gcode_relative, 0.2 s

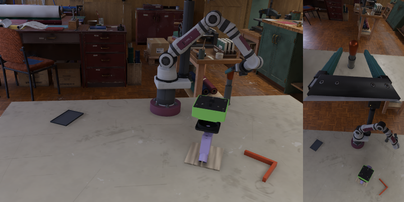R -23 379 210, -88 1 -47, 1 100 1, 70. Camera 1390 -289 674, -91 14 -40, 14 99 3

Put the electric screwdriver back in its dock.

M2
